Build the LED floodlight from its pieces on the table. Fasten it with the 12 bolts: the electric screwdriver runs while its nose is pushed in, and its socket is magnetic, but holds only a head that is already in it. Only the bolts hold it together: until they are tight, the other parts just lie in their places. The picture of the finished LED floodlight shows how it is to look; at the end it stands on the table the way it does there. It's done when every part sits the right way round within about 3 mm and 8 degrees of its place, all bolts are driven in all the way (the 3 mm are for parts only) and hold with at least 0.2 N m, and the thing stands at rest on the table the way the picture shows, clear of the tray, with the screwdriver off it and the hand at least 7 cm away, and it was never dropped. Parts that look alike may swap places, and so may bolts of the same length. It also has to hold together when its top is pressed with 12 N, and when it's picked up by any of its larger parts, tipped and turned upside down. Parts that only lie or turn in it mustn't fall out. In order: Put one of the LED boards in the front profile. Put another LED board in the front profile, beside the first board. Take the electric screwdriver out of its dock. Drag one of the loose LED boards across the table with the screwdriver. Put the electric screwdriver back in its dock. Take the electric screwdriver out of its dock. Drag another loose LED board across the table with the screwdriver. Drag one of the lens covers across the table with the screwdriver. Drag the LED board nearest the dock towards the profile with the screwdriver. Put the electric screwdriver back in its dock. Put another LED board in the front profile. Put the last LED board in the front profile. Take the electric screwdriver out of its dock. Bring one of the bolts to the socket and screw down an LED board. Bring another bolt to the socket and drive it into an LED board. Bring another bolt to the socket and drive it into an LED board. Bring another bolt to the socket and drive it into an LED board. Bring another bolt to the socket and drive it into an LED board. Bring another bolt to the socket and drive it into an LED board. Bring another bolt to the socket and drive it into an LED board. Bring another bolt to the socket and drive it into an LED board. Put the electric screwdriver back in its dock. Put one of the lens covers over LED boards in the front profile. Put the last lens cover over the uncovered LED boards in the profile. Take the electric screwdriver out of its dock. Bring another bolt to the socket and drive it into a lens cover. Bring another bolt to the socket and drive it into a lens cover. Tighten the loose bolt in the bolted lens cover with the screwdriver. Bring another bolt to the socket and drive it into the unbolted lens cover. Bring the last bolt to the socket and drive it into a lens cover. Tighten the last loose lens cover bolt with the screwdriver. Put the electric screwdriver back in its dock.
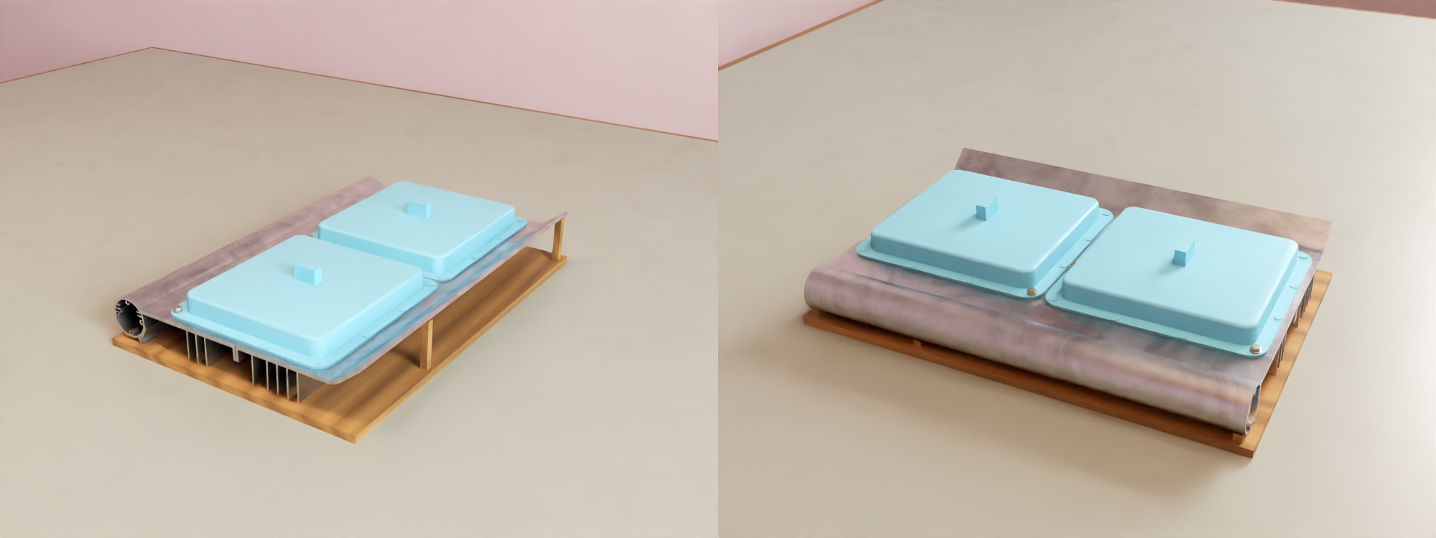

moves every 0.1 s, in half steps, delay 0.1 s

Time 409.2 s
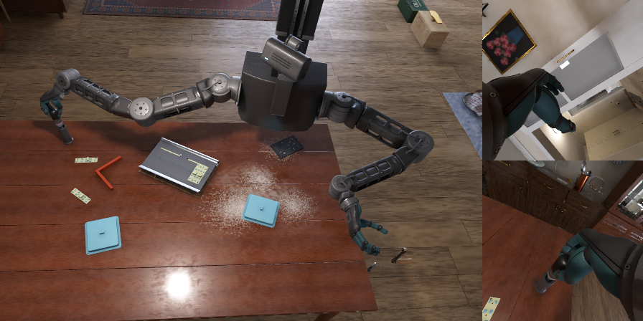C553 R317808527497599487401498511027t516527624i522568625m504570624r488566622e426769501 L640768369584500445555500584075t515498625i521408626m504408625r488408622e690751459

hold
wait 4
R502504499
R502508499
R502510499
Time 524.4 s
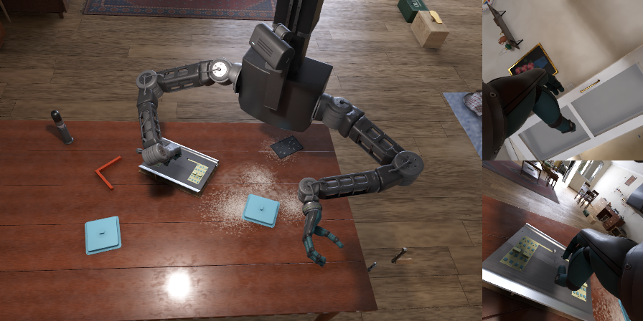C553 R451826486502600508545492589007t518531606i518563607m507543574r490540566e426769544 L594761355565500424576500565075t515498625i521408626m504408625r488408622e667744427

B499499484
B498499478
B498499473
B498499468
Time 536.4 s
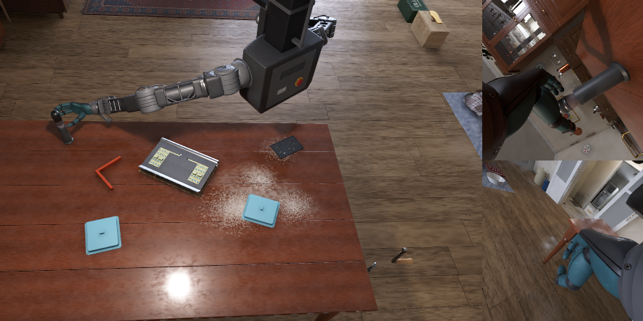C553 R576826681506600494560491420007t518531606i518563607m507543574r490540566e639769678 L320821528441500419581500441075t515498625i521408626m504408625r488408622e430764515

L471498463
L473500467500500500500
L479500473
L484498479
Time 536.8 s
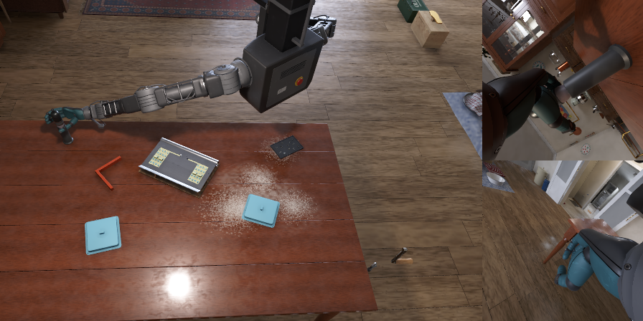C553 R577826681506600494559491420007t518531606i518563607m507543574r490540566e639769678 L314821520441500419581500441075t515498625i521408626m504408625r488408622e430766517

L488498482
L490500482
L493500488
hold
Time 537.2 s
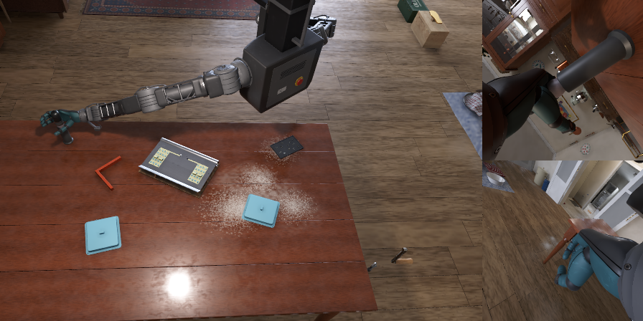C553 R576826681506600494560491420007t518531606i518563607m507543574r490540566e639769678 L311820516441500419581500441075t515498625i521408626m504408625r488408622e431767517

hold
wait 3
Li500501500
Lt503494500i500515498m500505499r500501500
Lt510480499i500538485m500526492r500516498
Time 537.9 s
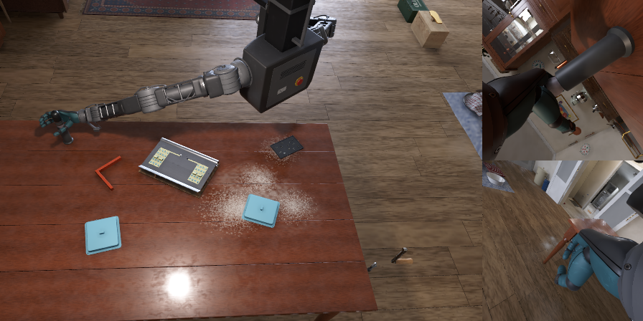C553 R577826681506600494559491420007t518531606i518563607m507543574r490540566e639769678 L311820516441500419581500441075t515498625i521408626m504408625r488408622e431767518

Lt514457491i499547458m501549465r501543482
Lt513451483i499531446m501543451r502552451
Lt509464484i500509458m501520452r502532447
Lt504481488i500499480m500503474r501509464
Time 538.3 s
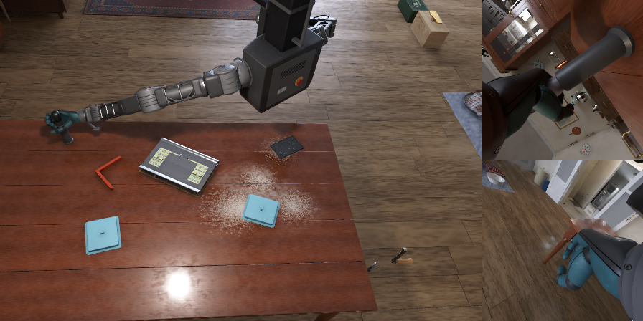C553 R576826681506600494559491420007t518531606i518563607m507543574r490540566e639769678 L311820516441500419581500441000t529457617i521460584m505457591r489454599e431767518

Lt502492492i500495488m500498485r501500485
Lt502492493i500495488m500495488r501498485
Lt501493495i500495486m500495485r500497484
Lt501497499i501494486m500494486r500496483
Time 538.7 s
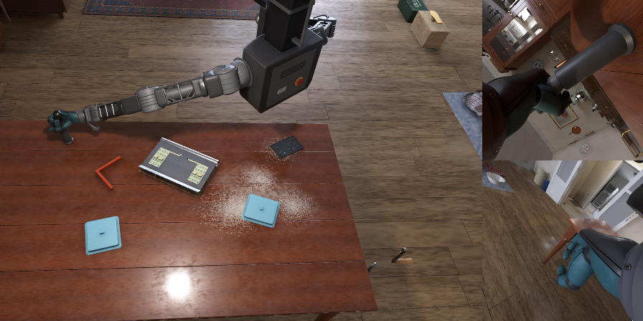C553 R576826681506600494560491420007t518531606i518563607m507543574r490540566e639769678 L311820515442500419581500442000t534441606i520463576m505463576r490466573e431767518

Lt500497498i501493484m500494483r500495482
Li501492484m500492484r500492480
Li501491484m501491484r500491480
L505498504i501491484m501490483r499490481
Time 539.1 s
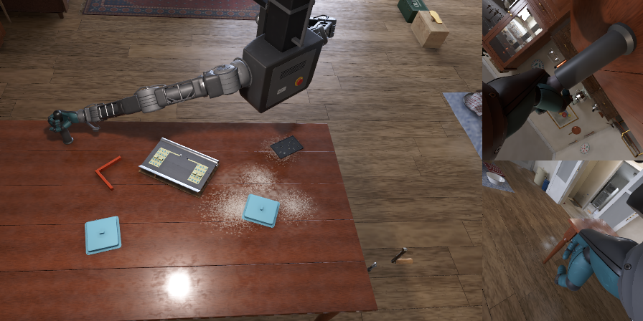C553 R576826681506600494560491420007t518531606i518563607m507543574r490540566e639769678 L311820515442500419581500442000t535439604i520464574m505465574r490467571e431767518

L503488505r500490480
L503480505i500491483m500490483r500490481
L502474504m500490482r500490481
L499462503i500491483r499489481
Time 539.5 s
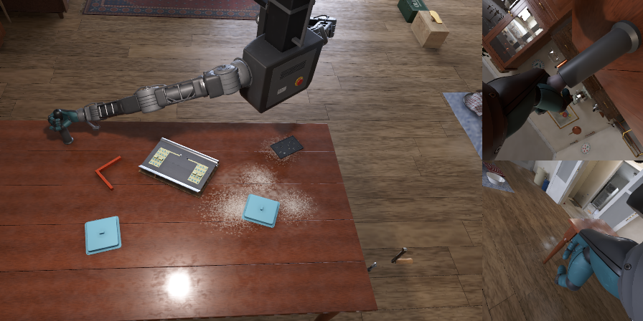C553 R576826681506600494559491420007t518531606i518563607m507543574r490540566e639769678 L311818516441500419581500441000t536439604i520465574m506465573r491468570e430765516

L498446501r499489480
L497434499t499497498
L498432496t498496498r500489480
L496432497m500489483r500489480
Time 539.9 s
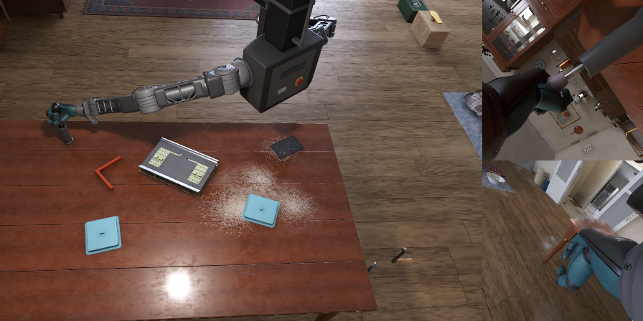C553 R577826681506600494559491420007t518531606i518563607m507543574r490540566e639769678 L311808516441500419581500441000t536439604i519466573m506467572r491469569e430759509

L497432499t498495498
L498440501t499496498
L499448498t499497499r500488480
L501466497i501490484r500488482
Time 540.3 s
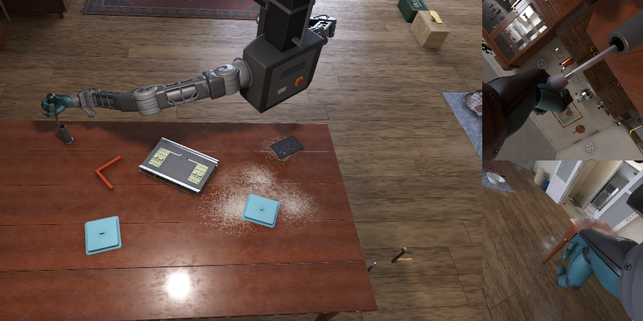C553 R577826681506600494559491420007t518531606i518563607m507543574r490540566e639769678 L311794516441500419581500441000t535439604i519466572m505467570r491470566e432753502

hold
hold
Lt499497498i502489485
Lr500488483
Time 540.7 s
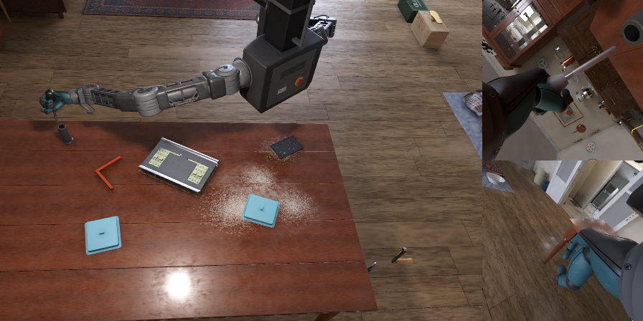C553 R577826681506600494559491420007t518531606i518563607m507543574r490540566e639769678 L311790516441500419581500441000t535440605i519467572m505467570r491470565e432752500

Lm501488486
Lt499495497
hold
Li501489486r499487484
hold
Lt499495498m501487486
Lt499497499i502489486
hold
Lm501487486
hold
Lm500487487r500487484
hold
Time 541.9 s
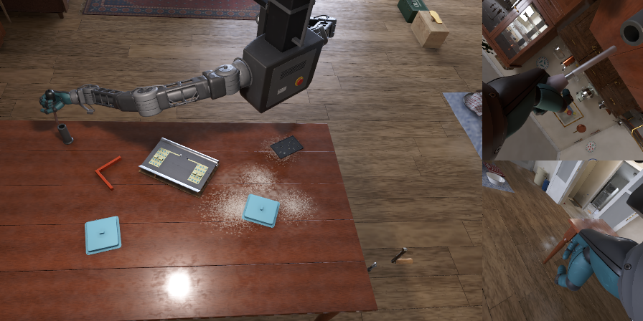C553 R577826681506600494559491420007t518531606i518563607m507543574r490540566e639769678 L311790516441500419581500441000t536440604i519466572m506467571r491470566e432752501

Li502489487
hold
Lr499488484
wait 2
Li501489487
hold
Lr500487485
hold
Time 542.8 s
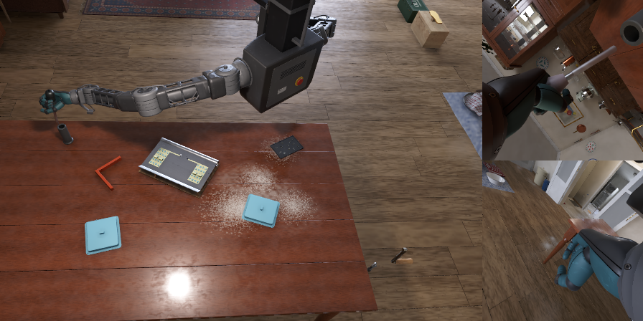C553 R577826681506600494559491420007t518531606i518563607m507543574r490540566e639769678 L311790516441500419581500441000t536440604i519466572m505466571r491470566e432752501

Lm501488486
hold
Lr499488484
hold
hold
hold
Li502489487
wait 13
R493502499508508493500 L514502504504502500500
R485506497516518487500e486500508 L533506511508504498500r499488483
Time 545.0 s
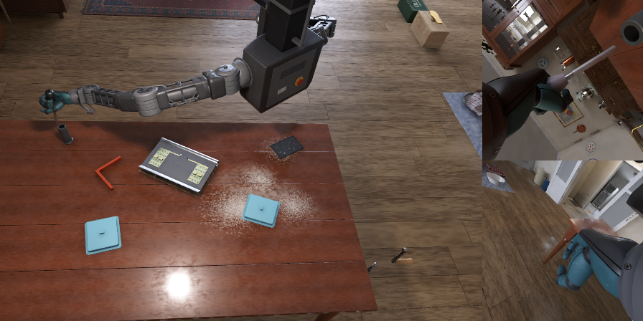C553 R577826681506600494559491420007t518531606i518563607m507543574r490540566e638769678 L311790516441500419581500441000t536440604i520466572m506466571r491470567e433752499

R476508493527530479500e475492516 L558510519515506494500
R467508493539540472500e462484523 L578512526521508493500
R460506490547548470500e455484522 L587514530524510494500
R458506486550552471500 L589514534525510491500
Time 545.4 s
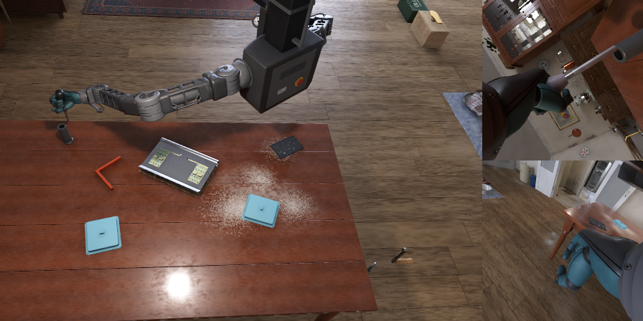C553 R571828681525596514537504407007t518531606i518563607m507543574r490540566e631767682 L325793521437511423577505437000t536440604i520466572m506466571r491470566e439749487

R456506481552556474500 L592516535525510491500m500488485
R452504478552556479500e450508513 L594518535525510491500e534494454
R450502475551558481500e447494515 L593518538525510491500
R450500475553558485500 L591520542525510491500r500488484e528498467
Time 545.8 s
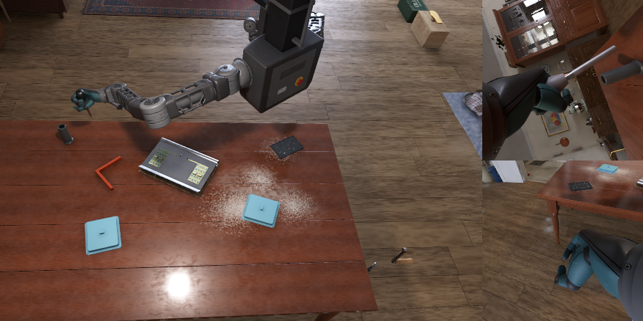C553 R563828677551579532501537407007t518531606i518563607m507543574r490540566e620768685 L345797528432528432572512432000t536440604i520466572m505467571r491470566e446746478

R450502475553560489500e451504506 L588520541526510493500
R453502471553560492500 L588520541525510491500e523500476
R452500469551560497500 L588518541525510491500
R445504466551560502500e449500503 L589522543525510491500m501488486
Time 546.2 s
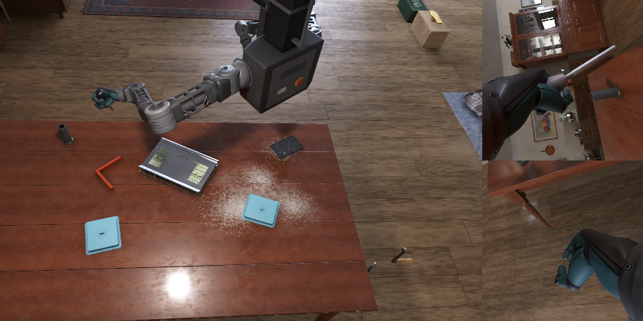C553 R554828673570563533473567431007t518531606i518563607m507543574r490540566e612769686 L362802536429541443568520430000t536440604i520466572m505467571r491470566e449745473

R443504467551562506500e446482504 L590524544523508492500e510500490
R443506470550562509500 L589526547523508492500
R444508471549562515500 L587526548523510492500
R442508468546562518500 L586528545522510490500r499488484
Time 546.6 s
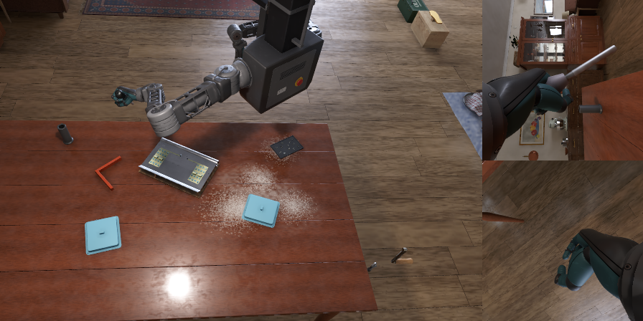C553 R541828665582555519447584485007t518531606i518563607m507543574r490540566e598769686 L384808548428555458564529429000t536440604i520466572m506467571r491470566e452746471

R440508469545562524500 L585526547523510492500
R438506474545562528500e454490495 L583526548523510492500
R440506478542562532500e455484497 L584526550523510492500
R438504481540560535500 L585528547522510490500
